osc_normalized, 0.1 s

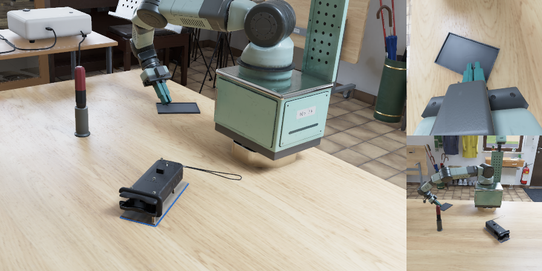R 24 -465 784, -2 68 -73, 100 4 0, 6. Camera 1019 914 1405, -59 -70 -40, -78 63 6

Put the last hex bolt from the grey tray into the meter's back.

[0.006, 0.002, 0.019, 0.000, 0.000, 0.000, 1.00]
